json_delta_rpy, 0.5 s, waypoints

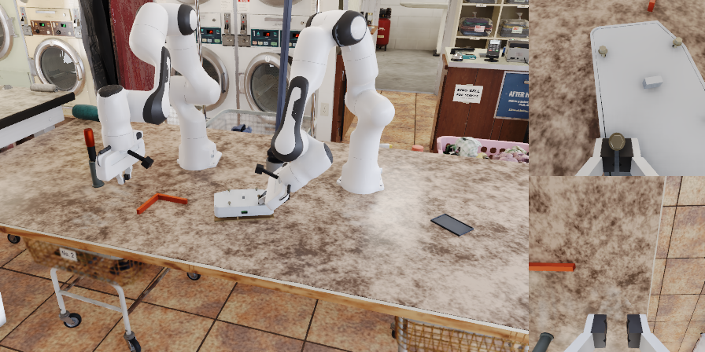R 620 -321 201, 0 0 -100, 100 -2 0, 17. L 407 62 77, 17 -75 -64, -97 -23 1, 4. Camera 1658 477 808, -85 -28 -44, -31 95 0

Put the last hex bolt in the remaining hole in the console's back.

{"right": {"position": {"x": 0.0, "y": 0.0, "z": 0.1}}, "left": {"position": {"x": -0.1, "y": -1.1, "z": -1.3}, "rotation": {"roll": 0.1, "pitch": 0.0, "yaw": 0.0}, "grip": 0.00}}
